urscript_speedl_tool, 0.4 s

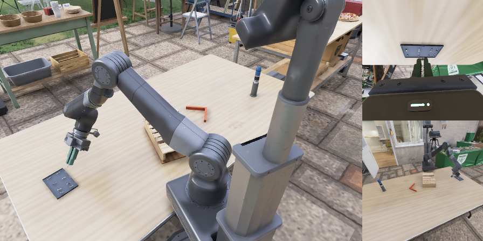R -498 809 753, -36 75 -56, 84 0 -54, 6. Base. Camera 1645, 0 61 79, 100 0 0

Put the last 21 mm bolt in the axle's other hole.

speedl(in_tool([0.051, 0.132, -0.151, -0.11, 0.65, -0.18]), a=5)
rq_move(255)
set_base([0.000, 0.000, 0.000])
